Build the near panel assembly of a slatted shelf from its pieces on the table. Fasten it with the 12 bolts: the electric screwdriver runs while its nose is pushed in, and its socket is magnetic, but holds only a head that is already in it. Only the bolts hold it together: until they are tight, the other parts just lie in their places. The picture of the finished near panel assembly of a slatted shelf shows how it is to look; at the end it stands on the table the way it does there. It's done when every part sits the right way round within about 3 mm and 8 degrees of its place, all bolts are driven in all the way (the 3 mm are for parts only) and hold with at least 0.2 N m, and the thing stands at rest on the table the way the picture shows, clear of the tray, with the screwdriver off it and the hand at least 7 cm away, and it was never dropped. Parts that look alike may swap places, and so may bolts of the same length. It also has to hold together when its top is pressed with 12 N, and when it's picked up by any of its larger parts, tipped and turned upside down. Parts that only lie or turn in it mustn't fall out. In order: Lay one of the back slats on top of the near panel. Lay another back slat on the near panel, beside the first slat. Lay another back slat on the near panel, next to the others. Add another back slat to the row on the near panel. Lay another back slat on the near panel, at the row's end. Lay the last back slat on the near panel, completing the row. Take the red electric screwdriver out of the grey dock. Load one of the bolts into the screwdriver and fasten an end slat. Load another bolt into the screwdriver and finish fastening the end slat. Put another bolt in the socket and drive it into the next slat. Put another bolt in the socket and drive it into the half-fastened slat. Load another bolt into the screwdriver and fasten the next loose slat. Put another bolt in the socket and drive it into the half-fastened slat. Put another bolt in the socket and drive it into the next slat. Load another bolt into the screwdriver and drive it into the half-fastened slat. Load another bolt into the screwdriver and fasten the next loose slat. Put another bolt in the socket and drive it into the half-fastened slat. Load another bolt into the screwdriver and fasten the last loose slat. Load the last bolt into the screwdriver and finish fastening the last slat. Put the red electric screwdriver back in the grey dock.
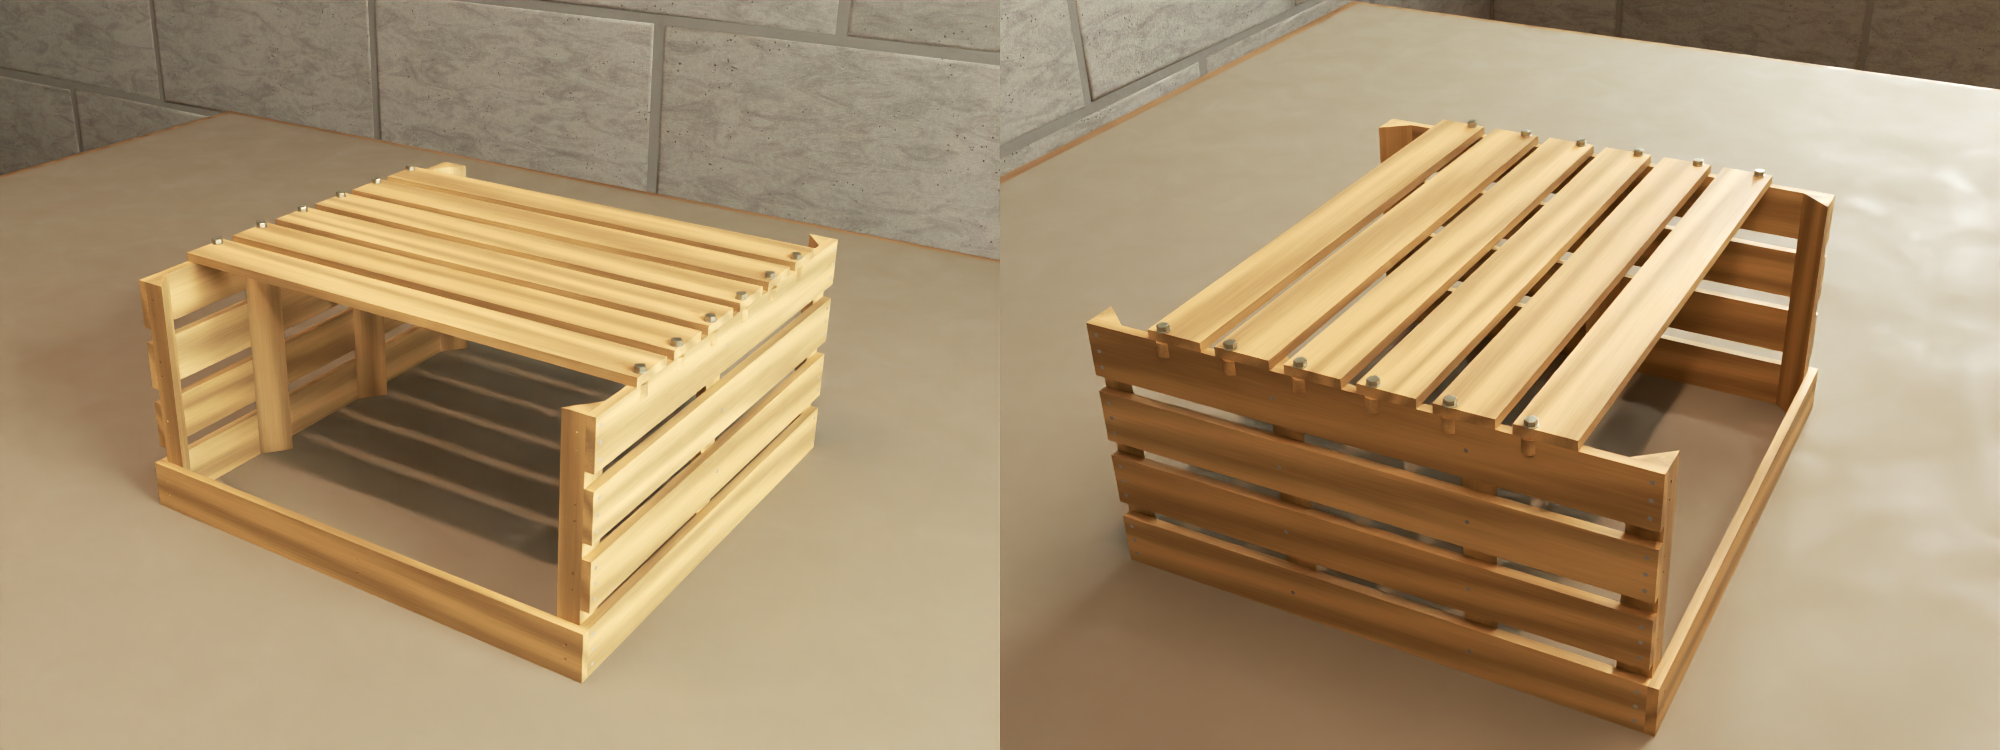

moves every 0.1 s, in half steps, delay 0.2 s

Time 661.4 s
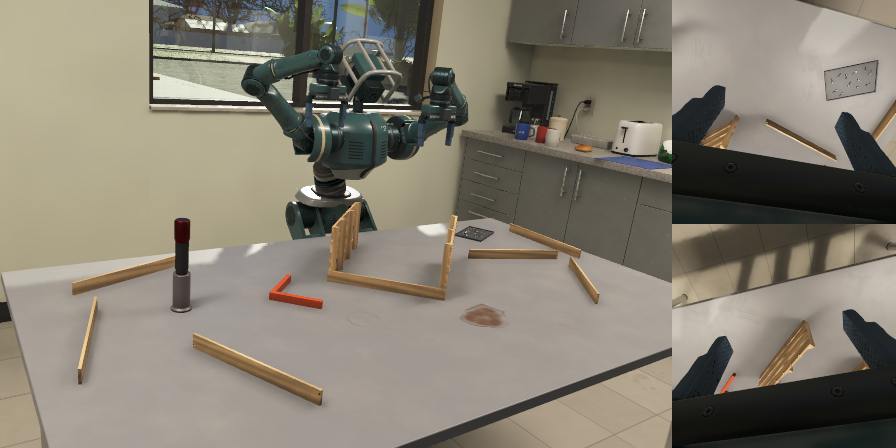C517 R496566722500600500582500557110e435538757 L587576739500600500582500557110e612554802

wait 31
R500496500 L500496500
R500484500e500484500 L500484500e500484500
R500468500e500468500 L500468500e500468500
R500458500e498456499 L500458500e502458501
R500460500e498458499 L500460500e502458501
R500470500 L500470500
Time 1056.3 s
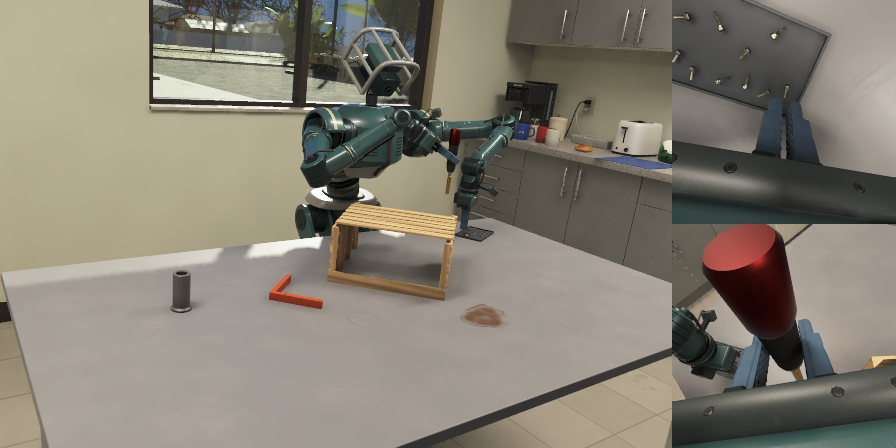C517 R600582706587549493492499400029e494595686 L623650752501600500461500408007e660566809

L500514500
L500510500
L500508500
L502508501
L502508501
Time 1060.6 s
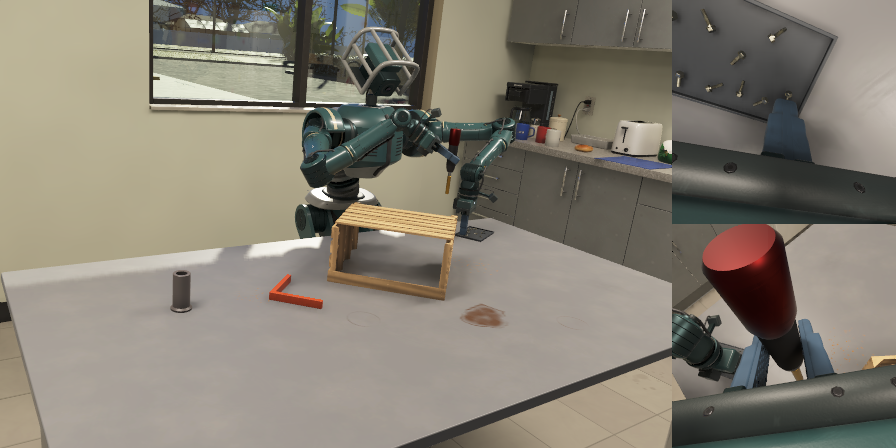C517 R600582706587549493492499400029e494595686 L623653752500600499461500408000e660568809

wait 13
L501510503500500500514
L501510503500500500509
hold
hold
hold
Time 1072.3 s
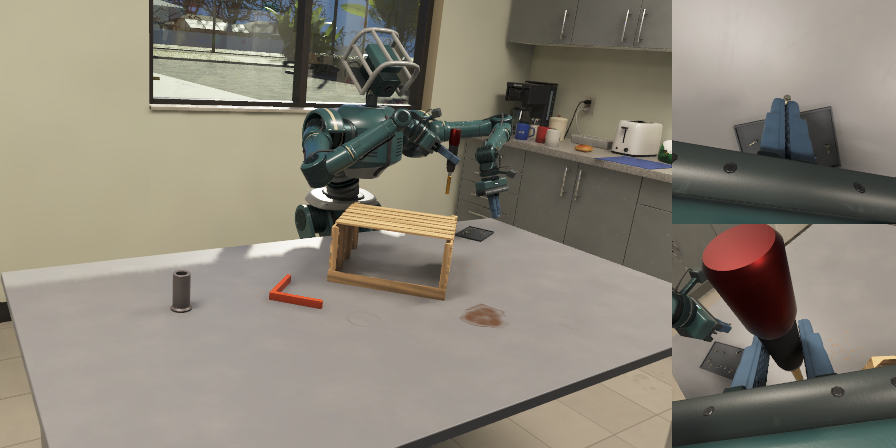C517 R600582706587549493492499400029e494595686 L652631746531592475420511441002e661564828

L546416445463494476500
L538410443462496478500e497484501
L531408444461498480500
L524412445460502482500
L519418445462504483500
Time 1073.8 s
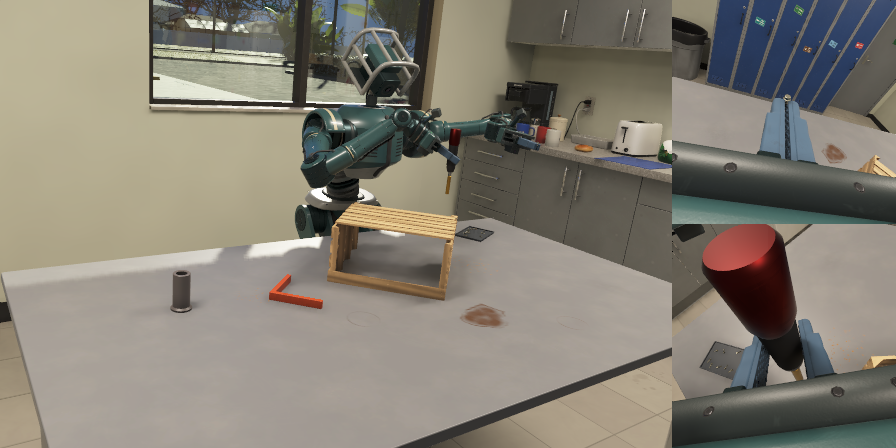C517 R600582706587549493492499400029e495595686 L655564704530499405406480471002e662567827

L396510492482558491500
L402534504489554490500
L412550509497550489500
L421562509501544489500
L429572511505540489500
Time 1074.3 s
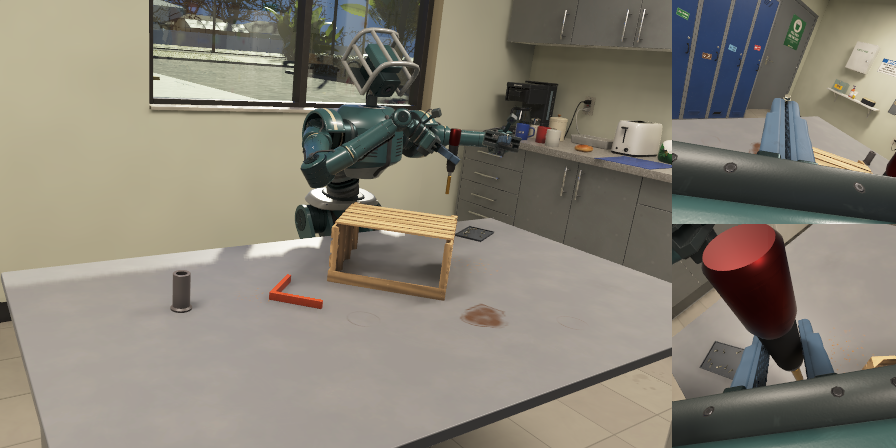C517 R600582706587549493493499400029e494595686 L629565701479481404404487523002e662586824

L435578514507538486500
L440582517510534485500
L444586521512530486500
L451586522512526486500
L456586520514524485500
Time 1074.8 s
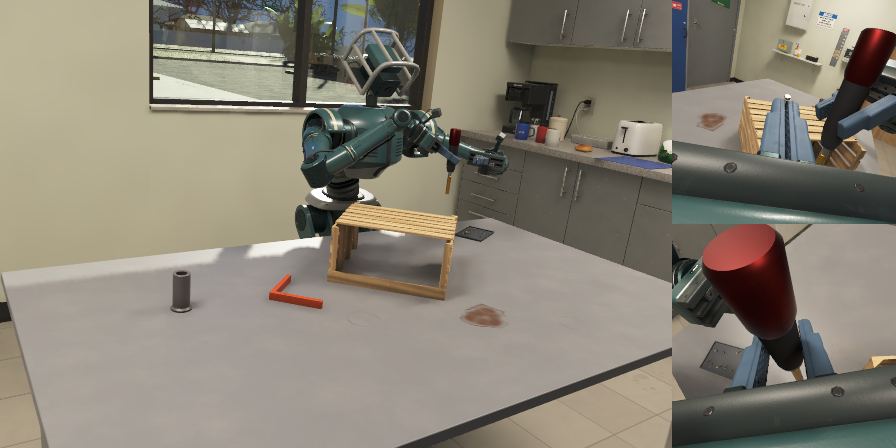C517 R600582706587549493492499400029e494595686 L612585705446492416416495554002e659603822

L461592519515522483500
L468594515514520482500
L473584509513516484500
L476568503511512488500
L479540494509508491500
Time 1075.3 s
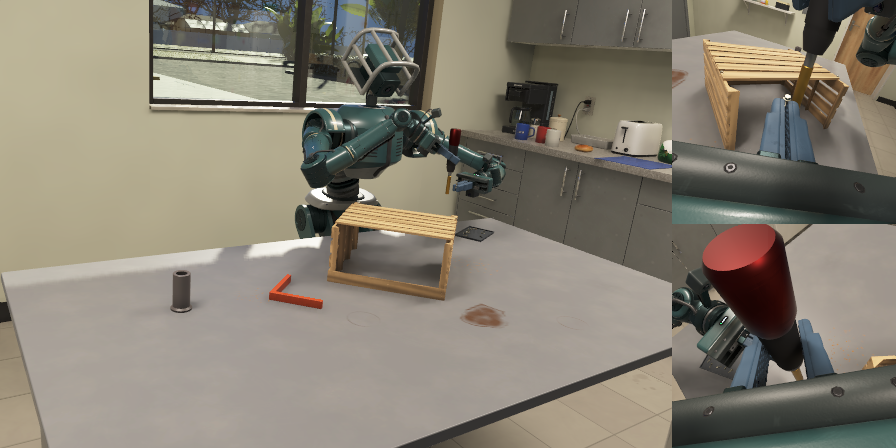C517 R600582706587549493492499400029e494595686 L602609709430511429429499570002e657607820

L481514488505504494500
L487496486
L491490491
L498490495
hold
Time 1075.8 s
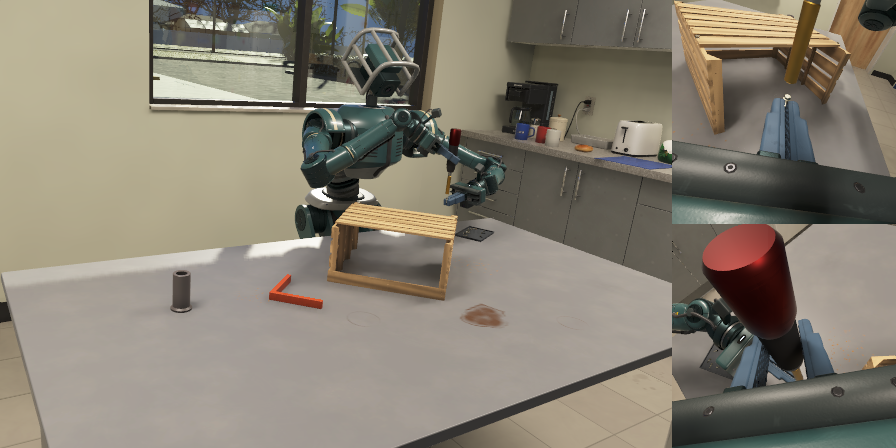C517 R600582706587549493492499400029e495595686 L597616707428519434432499574002e657606815

hold
L500498500
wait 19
L500498500
L500496500
L498494499
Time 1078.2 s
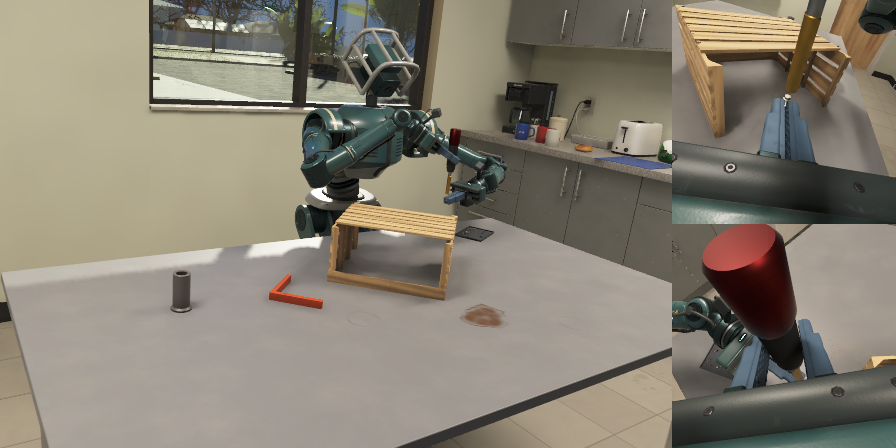C517 R600582706587549493492499400029e494595686 L597615707428519433432499573002e657605815

L496492498
L496492498
L499494502
hold
L504498502
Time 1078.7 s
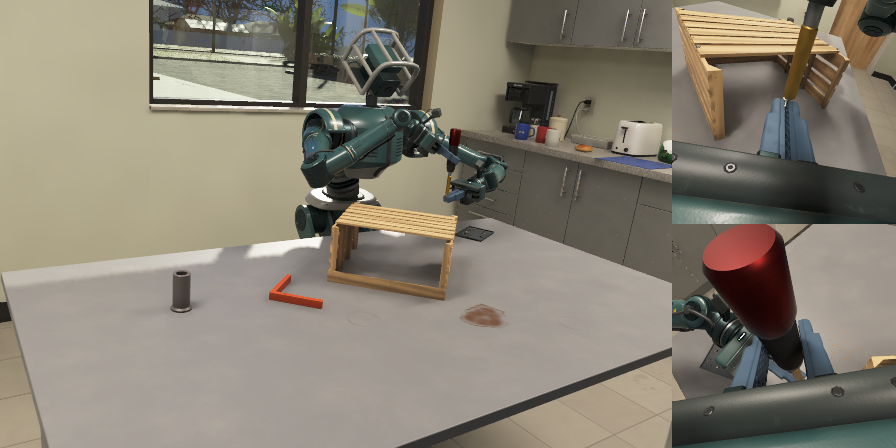C517 R600582706587549493492499400029e494595686 L596613706428519433432499573002e658604815

L504498502
L504496502
L502498501
hold
L501500498
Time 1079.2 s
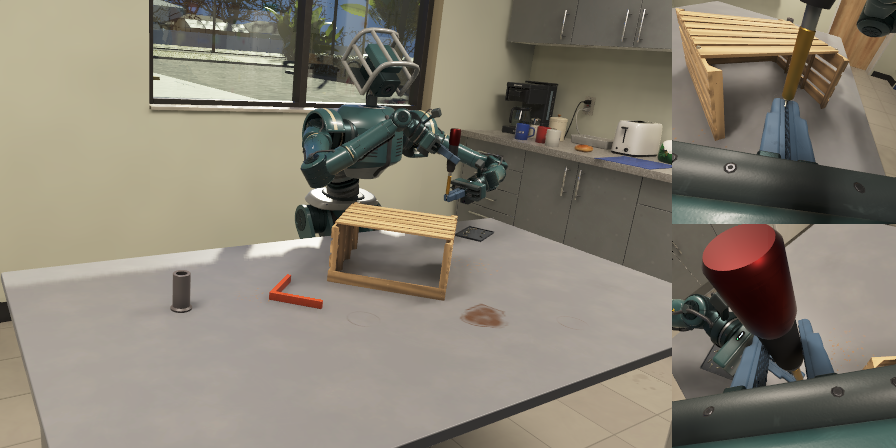C517 R600582706587549493493499400029e494596686 L597613707428519434432499573002e658604815

L498500499
hold
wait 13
L499498502
hold
R500500500500498500500 L500498500500504500500
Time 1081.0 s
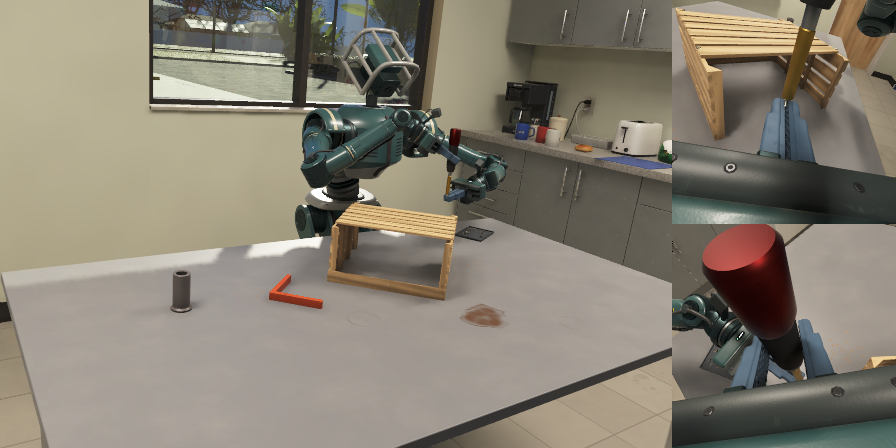C517 R600582706587549493492498400029e494595686 L597613707428519433432499573002e658604815

R499500497500492500500 L500498500499508502500
R500500500500484500500 L500498500499516502500
R499500502500478500500 L500498500500522500500
R500500504499474502500 L502498501500528500500e491502469
R500500504499468502500 L499498502499532502500
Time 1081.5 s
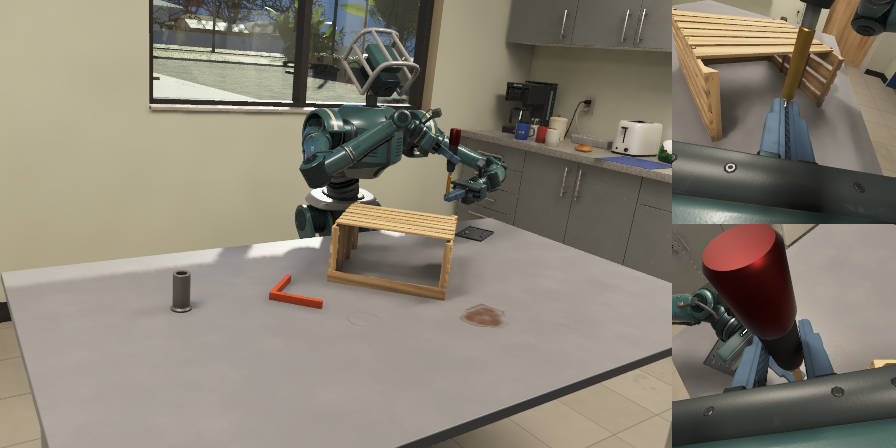C517 R600582706587549500501499400029e493596686 L597613707422519440439499579002e657606812

R499500506499466502500 L499498502499534502500
R497502505500466500500 L499500502498534499500
R497500505498466499500 L499498502498534499500
R497500505500466500500 L499498502500534500500
R497500505500466500500 L499500502500534500500
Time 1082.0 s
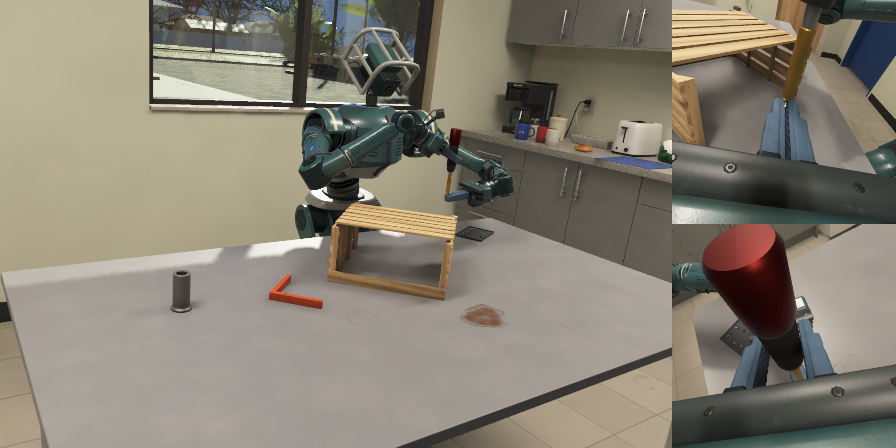C517 R600582708583549526530499405029e494598687 L597613707408518465465499594002e652606799

R495500504498470499500 L500500500500530500500
R496500503498476499500 L500502500500524500500
R497500501500482500500 L499502502500516500500
hold
R499498497500504500500 L499500502501498498500
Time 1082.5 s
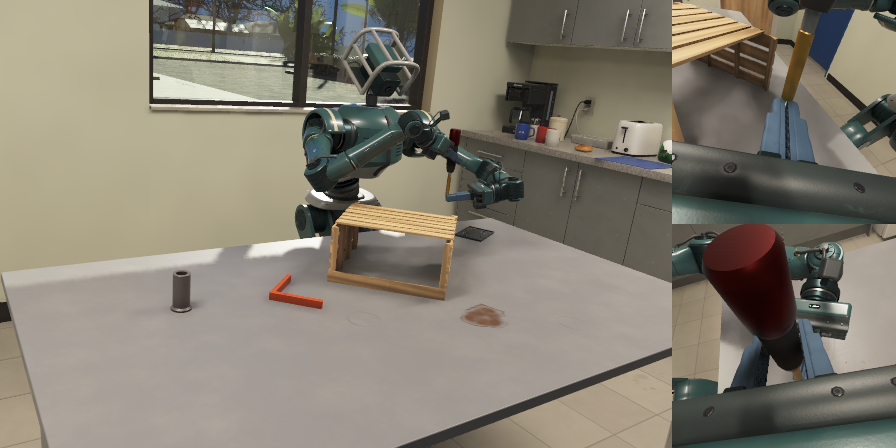C517 R600582709573549547555499416029e499599688 L597613707402518491491499600001e647604786

R501496498497514501500 L499498502500488500500
R501496498497522501500 L499498502500480500500
R502498496498528499500 L500498500500472500500
R503500495498532499500 L498500499500468500500
R503498495497534501500 L498500499500466500500
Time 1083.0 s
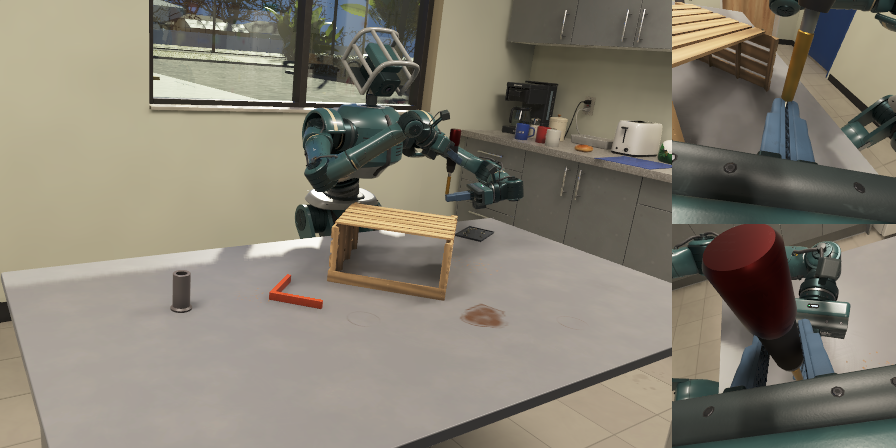C517 R600582708577549540546499411029e495598687 L597613707403518482482499598001e650605793

R503496495497534501500 L500498500500466500500e523498557
R501496494498534499500 L500498500500466500500
R501498494498534499500 L500500500500466500500
R501500494498534499500 L502500501500468500500
R498500495499530497500 L504500502500472500500
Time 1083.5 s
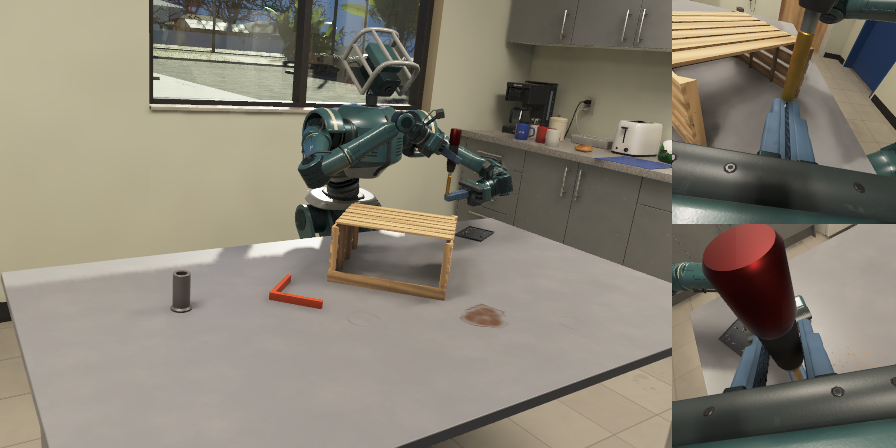C517 R600582707586550514517499401029e492595686 L596612706414519453452499588001e655606808

R498500495499524497500 L501500503500478500500
R498502495498516499500 L501500503500484500500
R500500496497510501500 L502498501499490502500
hold
L499500502
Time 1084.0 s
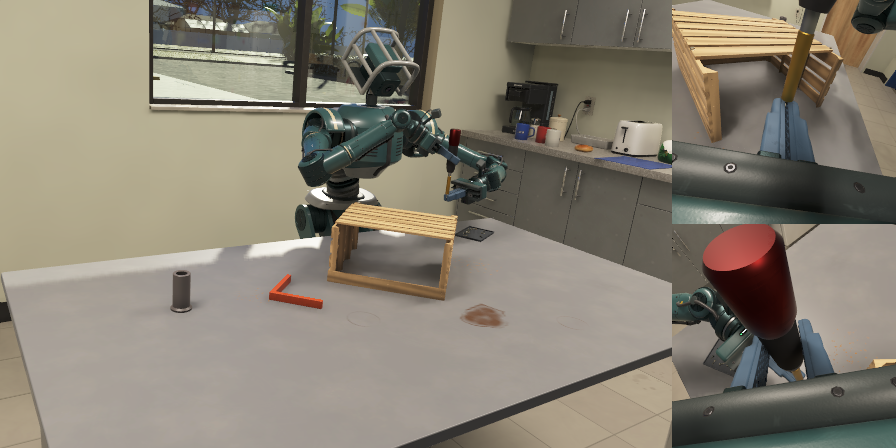C517 R600582706587549495495499400029e493595686 L597613707426518435434499575001e657604815

L499500502
hold
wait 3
L499500502501502498515
L499500502501502498506
L500500500
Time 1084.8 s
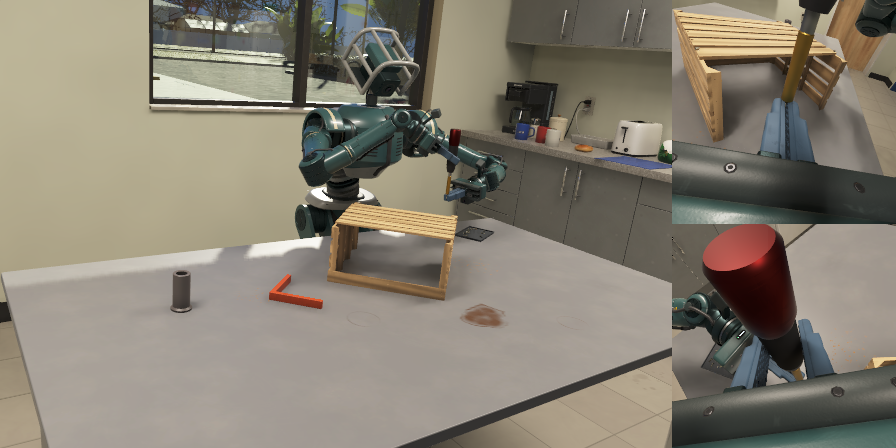C517 R600582706587549494494499400029e493594686 L597613707427518434433499574001e657604815

hold
hold
hold
L500502500
L500506500
L500510500
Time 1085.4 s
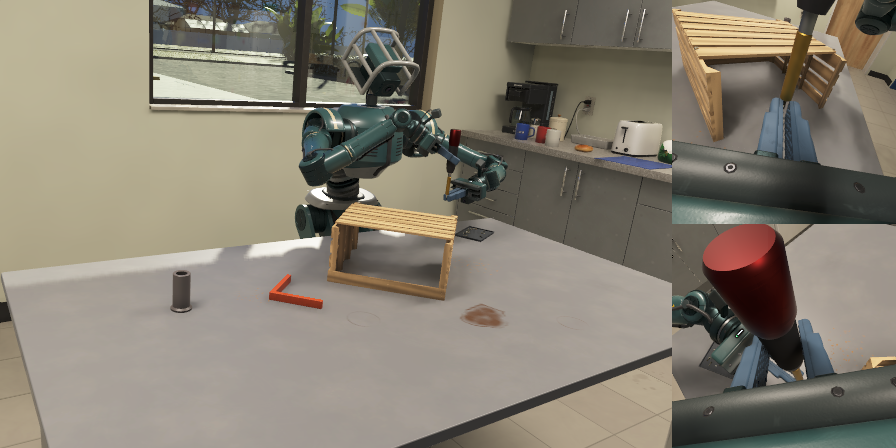C517 R600582706587549494494498400029e493594686 L597613707426519435433499575004e658604814

L500514500
L500516500
L497516501
L498512499
hold
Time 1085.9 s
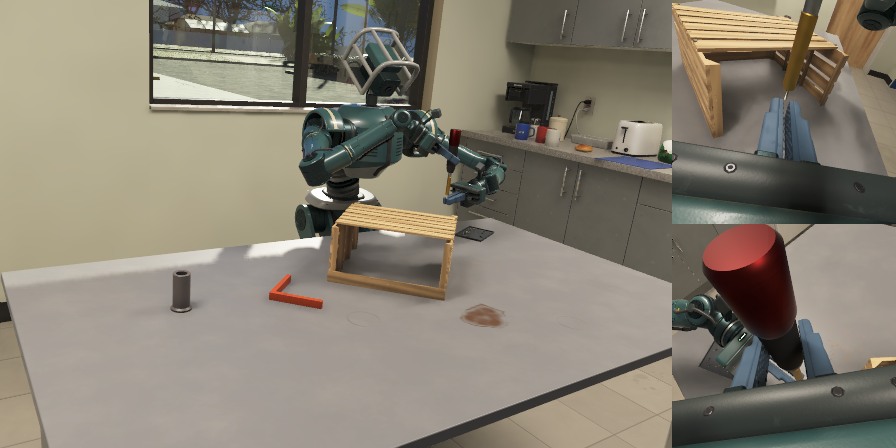C517 R600582706587549493494498400029e493594686 L596616707426518435434499575004e657606815

R500500500502500501500
hold
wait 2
R499498502
hold
hold
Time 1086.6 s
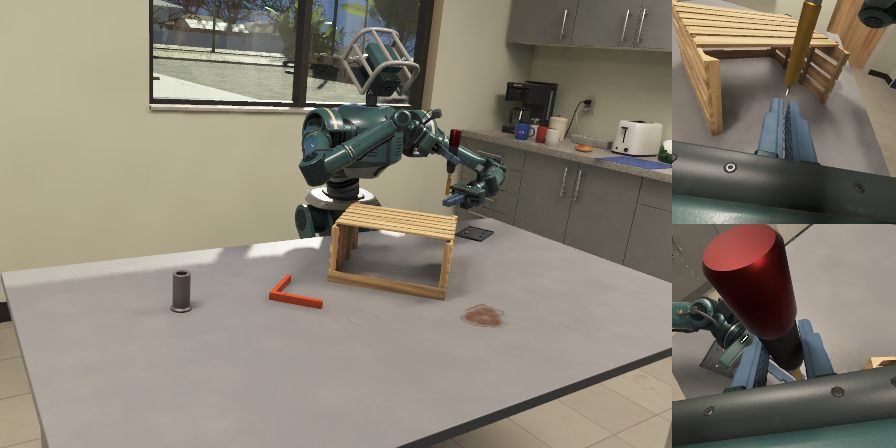C517 R600582706587550494494499400029e493594686 L596617707426519435434499575004e657607814

hold
hold
hold
hold
hold
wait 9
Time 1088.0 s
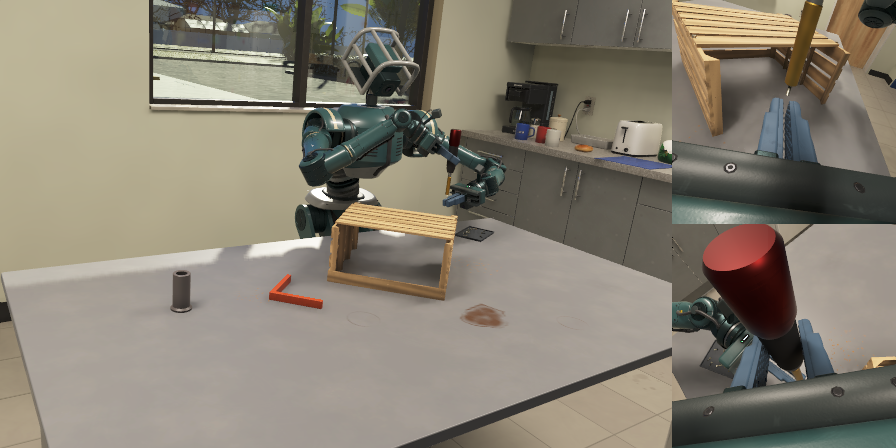C517 R600582706587550494494499400029e493594686 L596617707426519435434499575004e657607814

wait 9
R500496500
R499490497
R499480493500502500500
R497472483500506500500
R497466467500508500500
R494462450500510500500
R492458437498514499500
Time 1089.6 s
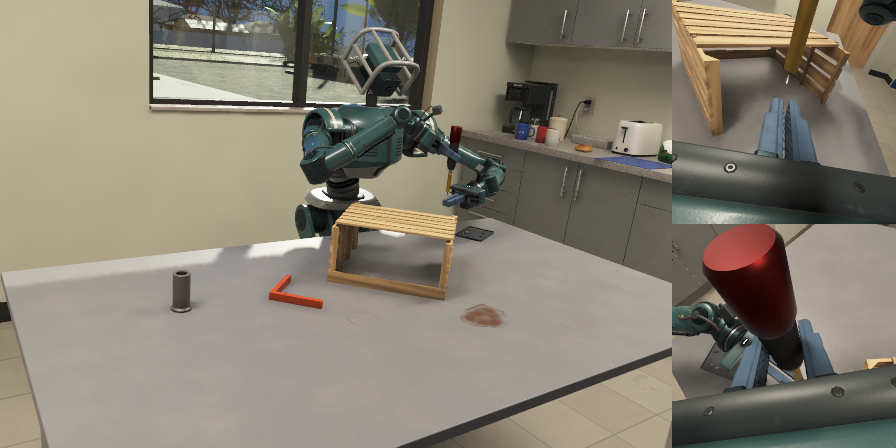C517 R600578703586550492491499400029e494591686 L597617707426519435434499575004e657607814

R489462425498516499500
R486472412497516501500
R484482404500516500500
R483486401500516500500
R485490402500516500500
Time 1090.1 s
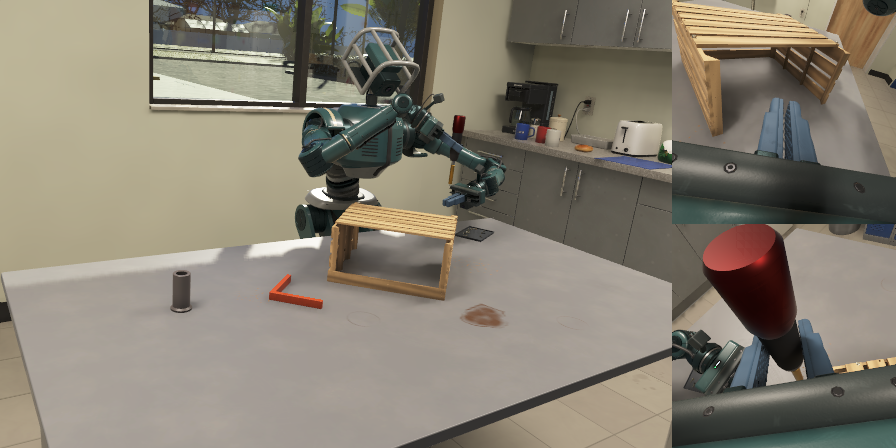C517 R597569684584550480478498402029e491586685 L596617707426519435434499575004e657607814

R488498404497516501500
R492510406497518501500
R492522410500518500500
R489528420500516500500
R489530434500514500500
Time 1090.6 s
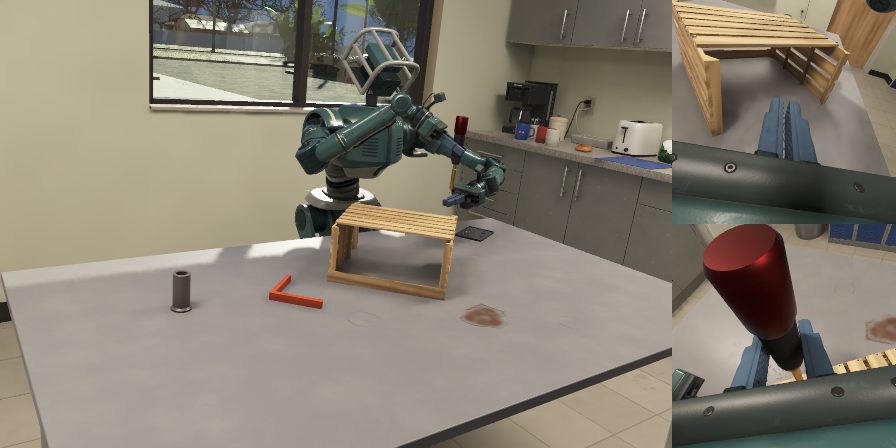C517 R594569658580550467464497407029e490586685 L596617707426519435434499575004e657607814

R490528450497512501500
R495526466499508502500
R496518478500506500500
R497510492
R498502499 L499500502
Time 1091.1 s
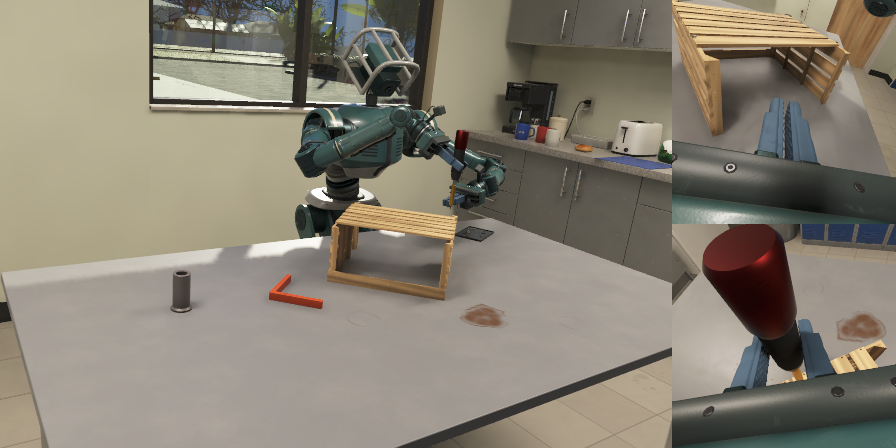C517 R592577643576551459454497411029e490588685 L596617707426519435434499575004e657607814

hold
hold
hold
hold
hold
hold
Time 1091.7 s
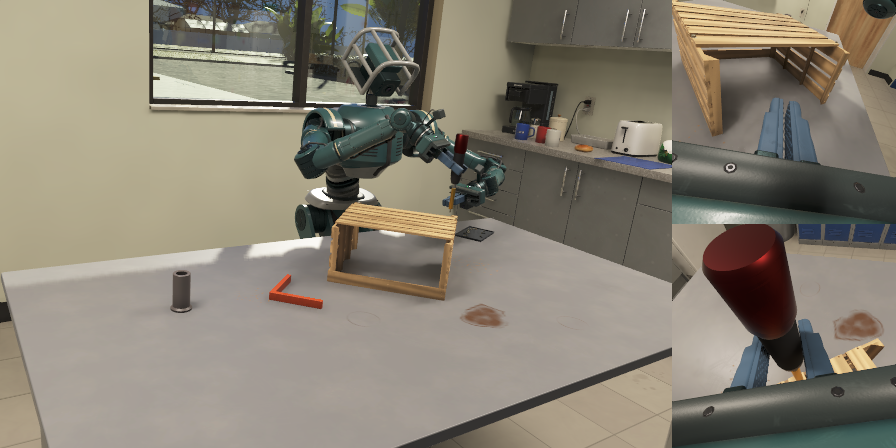C517 R592578642576551458454497411029e489589685 L596617707426519435434499575004e657607815

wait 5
R501502503 L501498498
R505506507 L501498494
R512514515 L500494487500498500500
R520524526 L501488476500496500500
R523528530 L504482462500496500500
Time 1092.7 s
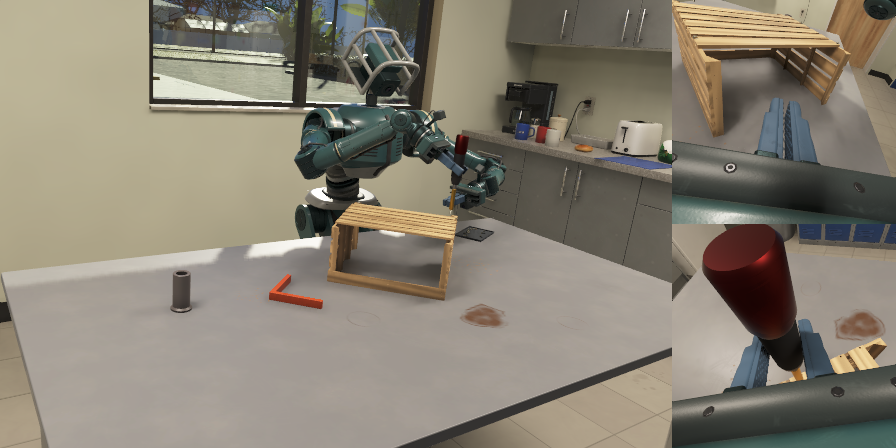C517 R593580644576551458454497411029e490590685 L597616705427519435433499574004e656606813

R521524524 L505474446501496498500
R516518517 L506470436501496498500
R506514510 L506472431501494498500
R501508503 L506478431501494498500
R500504500 L504480430501494498500
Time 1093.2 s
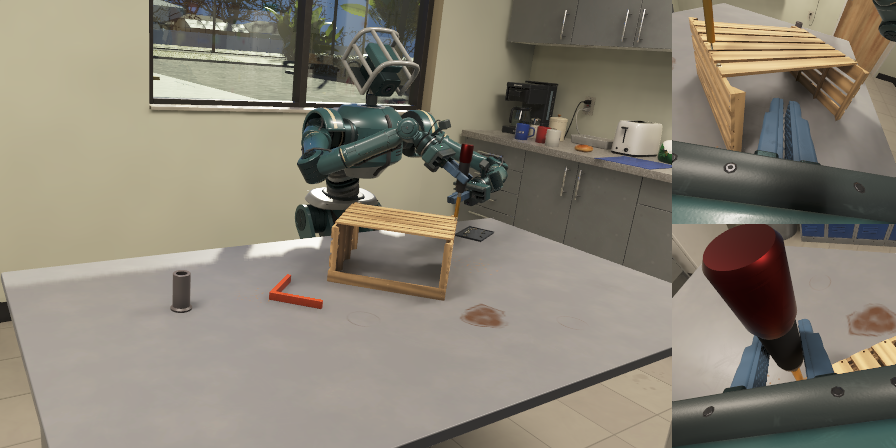C517 R598586649576551458454497411029e492593686 L598610691429520432430499572004e654603801

R500504500 L501490436500494500500
L500508444500494500500
R498502499 L500520455
L501524471
L500520487501498498500
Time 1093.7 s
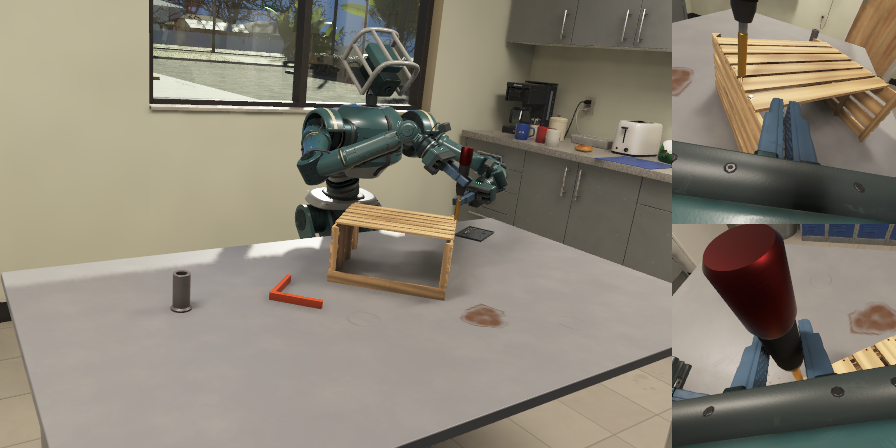C517 R598587649576551459454497411029e491594686 L598610675432520429428499569004e648602787

R499498502 L500512496
hold
L500502500
hold
hold
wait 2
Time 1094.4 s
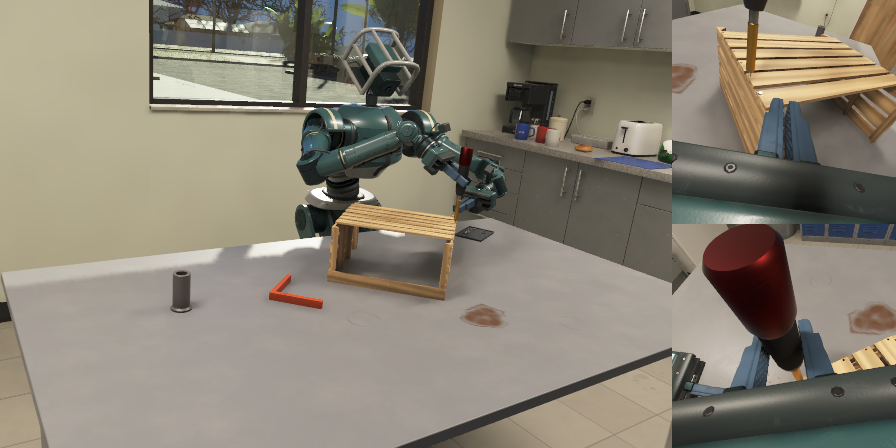C517 R598588649576551458454497411029e491594686 L598613673433521429427499568004e647603786

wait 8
R499500502
R500504500
R500504500
R502504501
R501504503
R502506501
R500508500
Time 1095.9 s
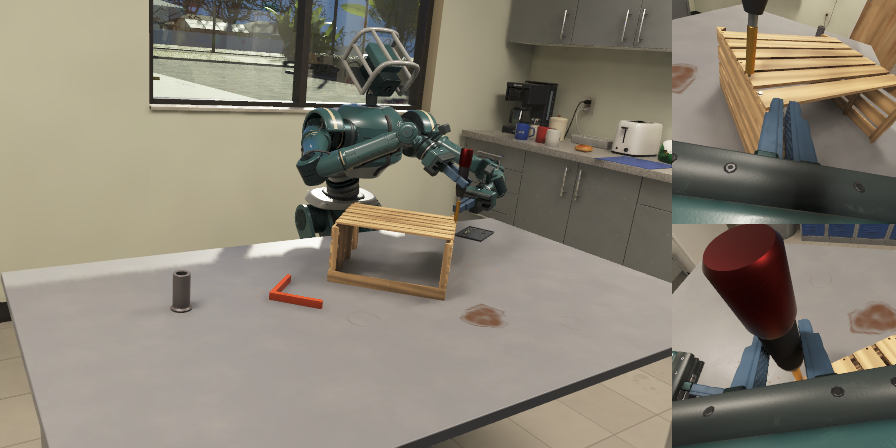C517 R598588650576550458454496411029e491594686 L598613673433521429427499568004e647603786

R501510498
R501512498
hold
R500510500
hold
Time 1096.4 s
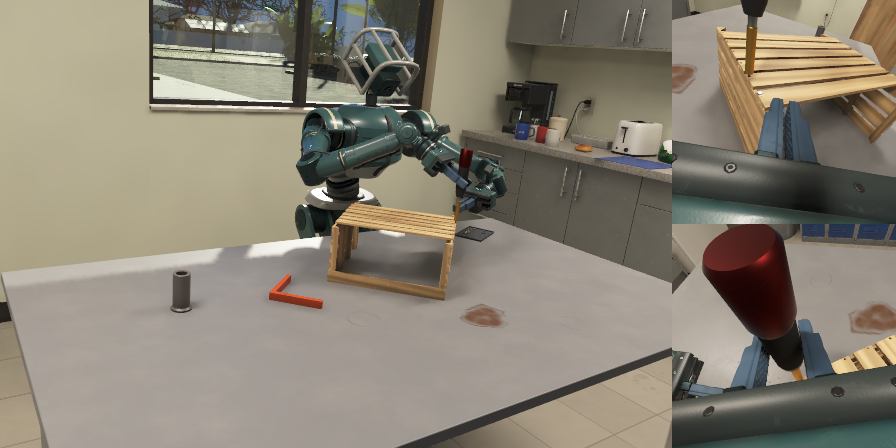C517 R598589650576550458454497411029e491594686 L598612673433521429427499568004e647603786

hold
hold
R499510497
hold
hold
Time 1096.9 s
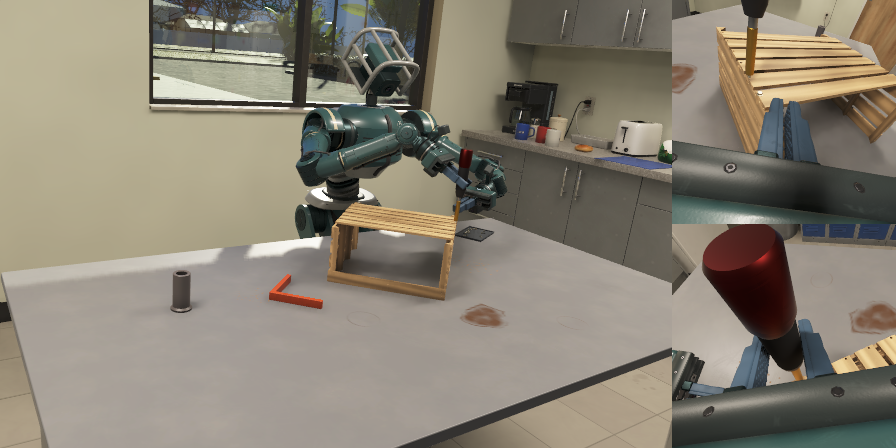C517 R598589650576550459454497411029e491595686 L598613673433521429427499568004e647603786

hold
hold
R500510500
hold
hold
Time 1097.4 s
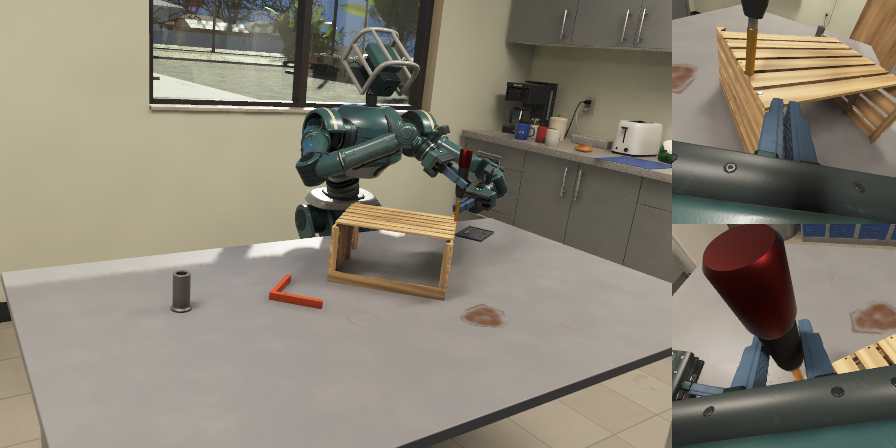C517 R598589650576550458454497411029e491595686 L598612673433521429427499568004e647603786

hold
R498510499
hold
R500510500
hold
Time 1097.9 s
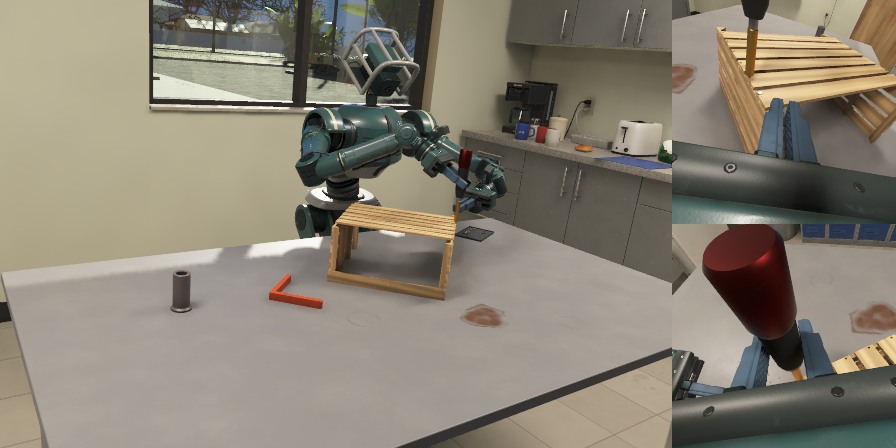C517 R598589650576549458454497411029e490595686 L598612673433521429427499568004e647603786

R502510501
hold
hold
hold
hold
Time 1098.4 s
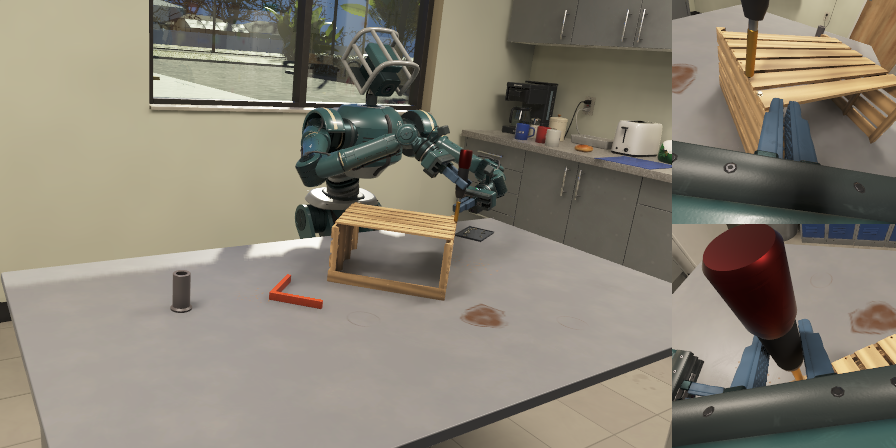C517 R598589650576550458454496412029e491595686 L598612673433521429427499568004e647603786

R500510500
hold
R497510501
hold
hold
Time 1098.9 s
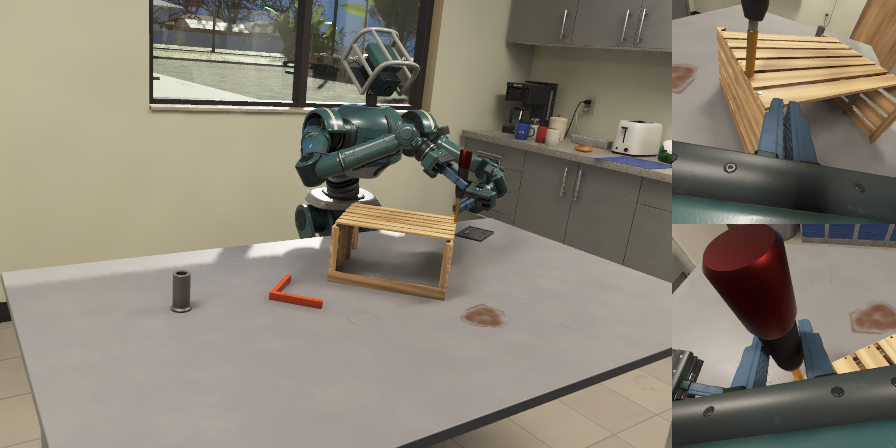C517 R598589650576549458454496411029e490595686 L598613673433521429427499568004e647603786

R500510500
hold
R500512500
hold
hold
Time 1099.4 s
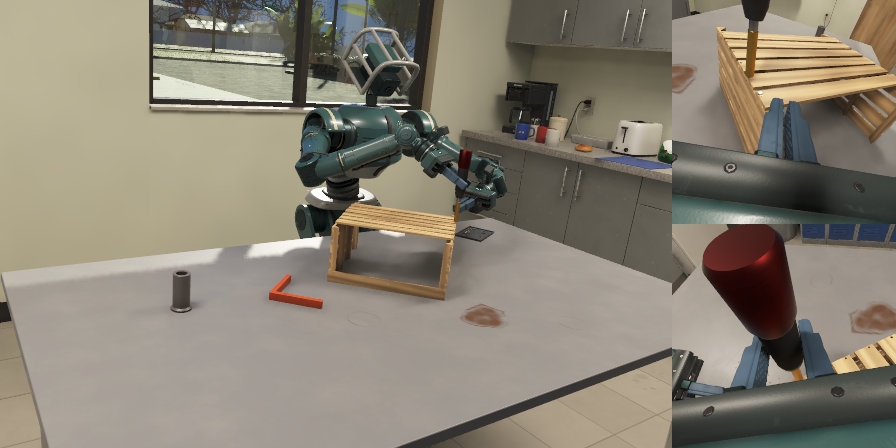C517 R598590650576549458454496411029e490595686 L598612673433521429427499568004e647603786

hold
hold
hold
hold
hold
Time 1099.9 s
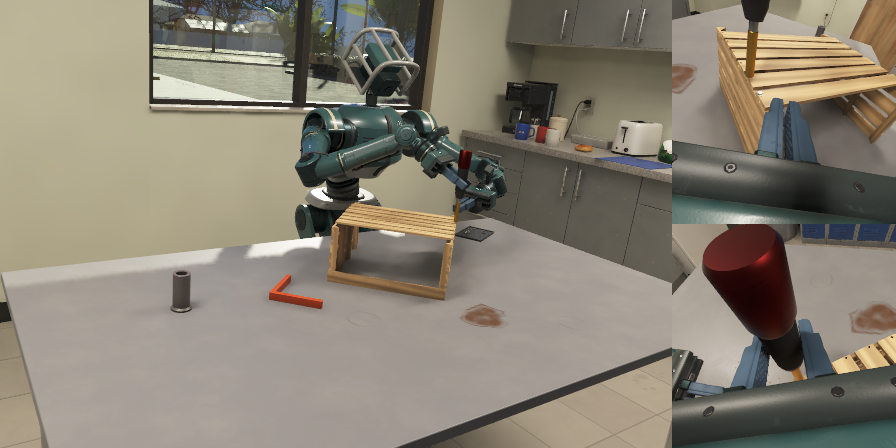C517 R598590650576549458454496411029e490595686 L598612673433521429427499568004e647603786

R500512500
hold
R501512498
hold
L501502498
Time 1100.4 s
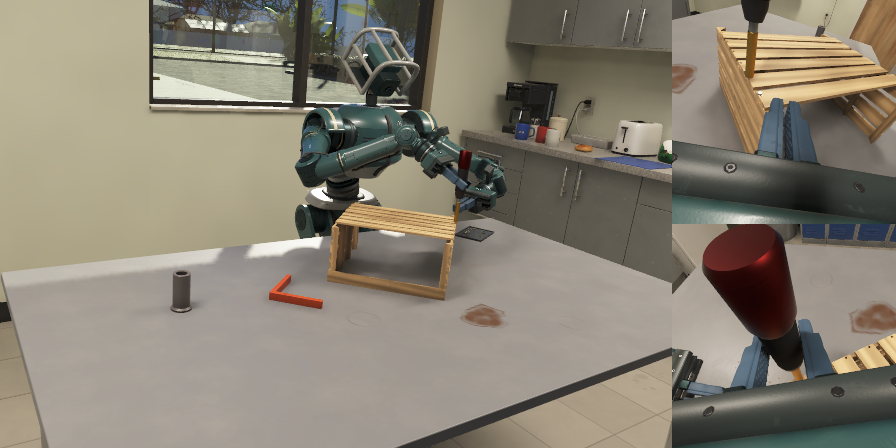C517 R598590650576549458454497411029e490595686 L598612673433521429427499568004e647603786

R500512500 L501506498
L500508500
L500510500
R500512500 L501510498
L501510498
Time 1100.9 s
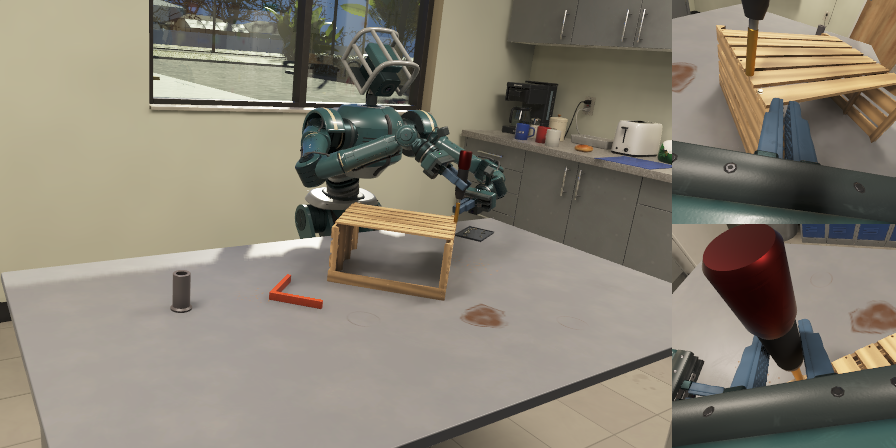C517 R598590650576549458454497411029e490595686 L598614673433521429427499568004e646604786

L500508500
R498512499 L500506500
L500506500
L501506498
R500514500 L501506498
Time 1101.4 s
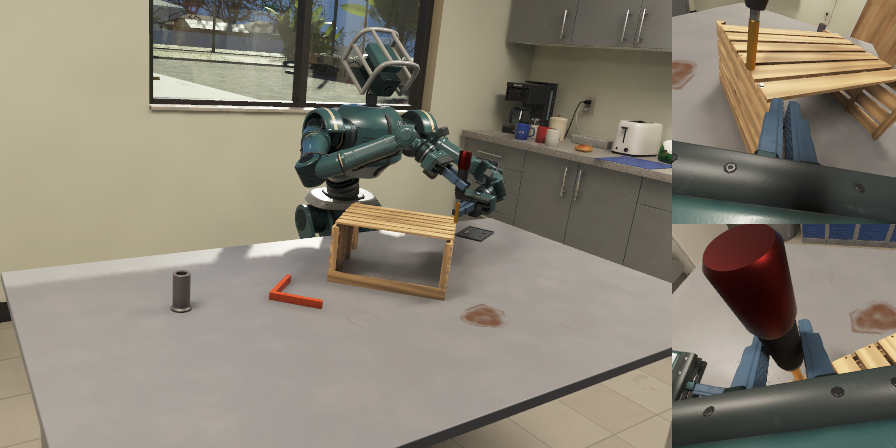C517 R598590650576549458454496411029e490596686 L598616673433521429427499568004e646605786

hold
L500508500
R502514501 L500510500
hold
hold
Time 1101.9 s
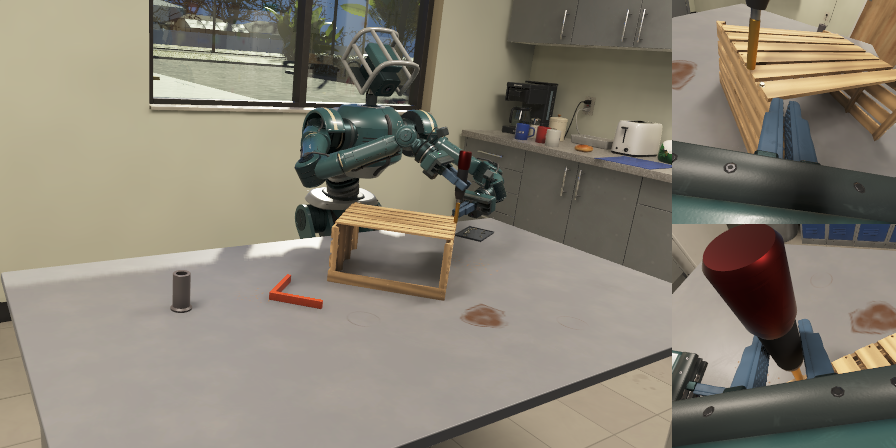C517 R598590650576549458454496412029e490596686 L598616673433520428427499568004e646606786

hold
R501514498
hold
hold
hold
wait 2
